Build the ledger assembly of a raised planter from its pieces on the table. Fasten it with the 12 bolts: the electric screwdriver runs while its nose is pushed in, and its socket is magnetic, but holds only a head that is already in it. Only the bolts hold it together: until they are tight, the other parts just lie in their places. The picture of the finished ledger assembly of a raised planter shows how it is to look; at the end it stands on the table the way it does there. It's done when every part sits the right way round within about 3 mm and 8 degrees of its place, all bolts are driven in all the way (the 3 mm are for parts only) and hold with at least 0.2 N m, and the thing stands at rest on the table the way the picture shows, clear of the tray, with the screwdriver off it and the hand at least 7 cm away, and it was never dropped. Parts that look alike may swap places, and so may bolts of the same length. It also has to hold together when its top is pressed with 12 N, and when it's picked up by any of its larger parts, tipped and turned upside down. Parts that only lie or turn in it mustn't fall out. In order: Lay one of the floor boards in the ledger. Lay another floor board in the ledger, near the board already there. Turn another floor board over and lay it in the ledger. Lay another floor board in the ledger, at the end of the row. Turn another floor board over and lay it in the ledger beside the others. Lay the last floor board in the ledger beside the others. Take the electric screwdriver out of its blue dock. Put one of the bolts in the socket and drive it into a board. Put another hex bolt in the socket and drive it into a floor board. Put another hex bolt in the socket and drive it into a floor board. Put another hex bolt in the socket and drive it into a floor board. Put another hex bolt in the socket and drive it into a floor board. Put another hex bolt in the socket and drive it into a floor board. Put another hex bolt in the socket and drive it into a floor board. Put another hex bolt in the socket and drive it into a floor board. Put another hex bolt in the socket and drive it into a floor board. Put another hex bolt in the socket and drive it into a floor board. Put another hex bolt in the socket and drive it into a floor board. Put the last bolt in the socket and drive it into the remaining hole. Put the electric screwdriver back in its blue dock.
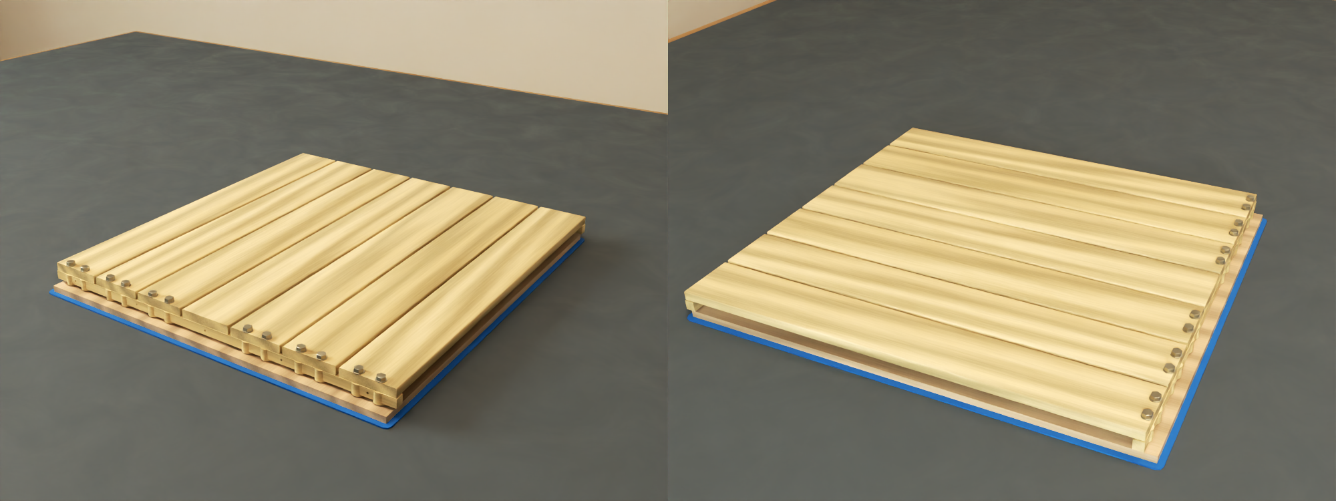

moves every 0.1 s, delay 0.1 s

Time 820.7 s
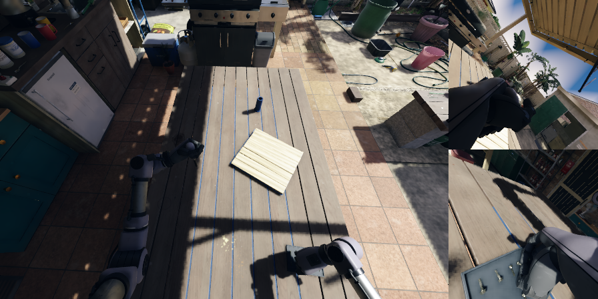C560 R578708228500600500409499459000t516540606i521553608m505545563r488542556l472540551e604627168 L478631321593491465466509406000t536440605i521465571m505466571r490470565l474469559e424647233 E500560

Rt501503499i500497499l500501500
hold
R500499500
R500495500
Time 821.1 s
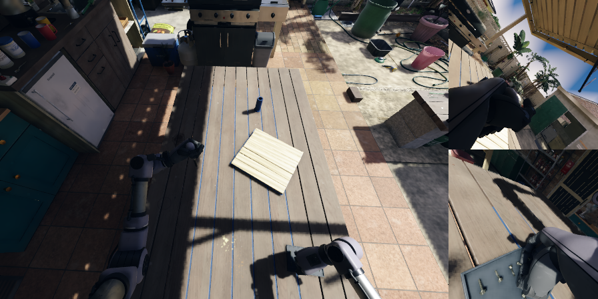C560 R577708228499600500409499459000t516540606i521552608m505545563r488543556l472540551e604627168 L478631321593491465466509406000t536440605i521465571m505466571r490470565l474469559e424647233 E500560

R500491501t501502500i500498499m500500501r500500501l500499501
R500490501m500500502r500499502
R500492500m500500503l500499502
Rr500499502
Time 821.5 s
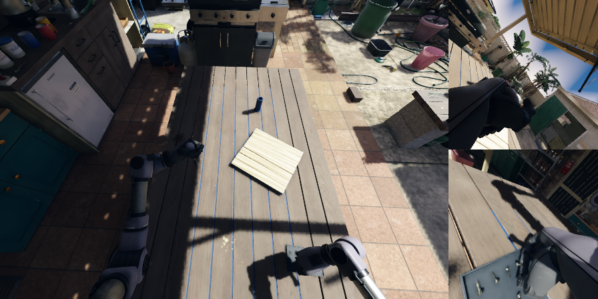C560 R578704228500600500409500459000t516541607i521552608m505545564r488542557l472540552e608624169 L478631321593491465466509406000t536440605i521465571m505466571r490470565l474469559e424647233 E500560

Ri500497499
Rm500499501
hold
Rt501503499i500497498
hold
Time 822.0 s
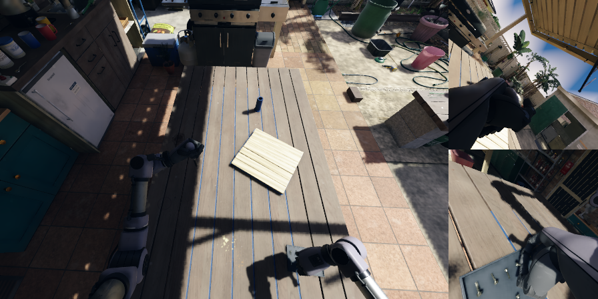C560 R578704228499600500409499459000t516540607i521552609m505544566r488542559l472539553e609623169 L478631321593491465466509406000t536440605i521465571m505466571r490470565l474469559e424647233 E500560

hold
hold
hold
Li501491485
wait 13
Li501491484
hold
hold
hold
hold
hold
hold
Lr499487488
hold
hold
Rt501503500
Ri500496497
Lr499487489
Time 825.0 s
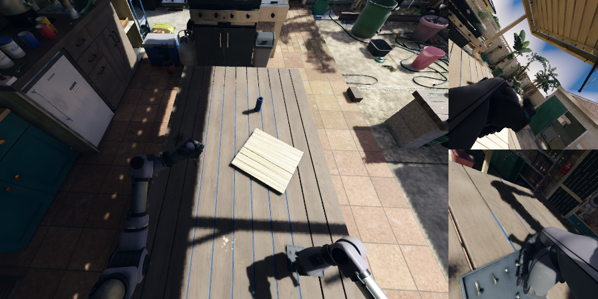C560 R578704228499600500409499459000t516541607i521552609m505544566r488542559l472539553e609623169 L478631321593491465466509406000t536440605i521465572m505466571r490470565l474469559e424647233 E500560

hold
hold
hold
hold
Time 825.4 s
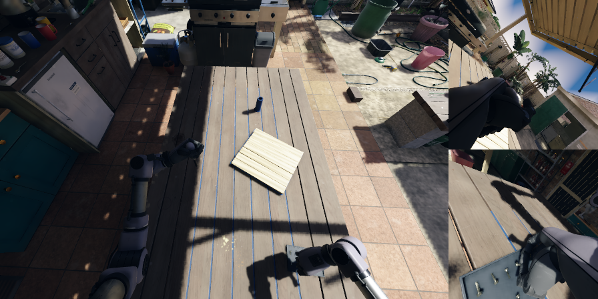C560 R578704228499600500409499459000t516541608i521552609m505544566r488542559l472539553e609623169 L478631321593491465466509406000t536440605i521465572m505466571r490470565l474469559e424647233 E500560

hold
hold
hold
hold
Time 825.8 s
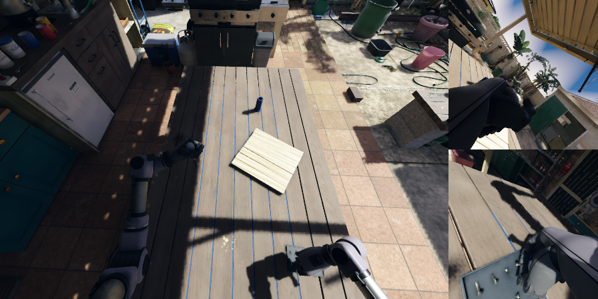C560 R578704228499600500409499459000t516542608i521552609m505544566r488542559l472539553e609623169 L478631321593491465466509406000t536440605i521465572m505466571r490470565l474469559e424647233 E500560

hold
Ll498491489
hold
hold
hold
hold
hold
hold
Ll498490490
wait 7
Lr499487490
Rt501501499
hold
hold
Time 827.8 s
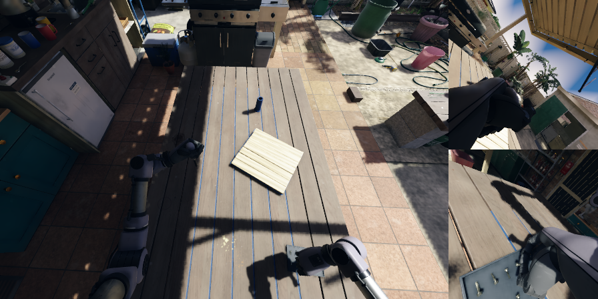C560 R578704228499600500409499459000t516542607i521552609m505544566r488542559l472539553e609623169 L478631321593491465466509406000t536440605i521465572m505466571r490470565l474469559e424647233 E500560

Rt501502500
R500493501 L503494503499501500500
R500479502499501500500 L508483508497503500500
R497470507497504500500 L513473513495505500500r499487489
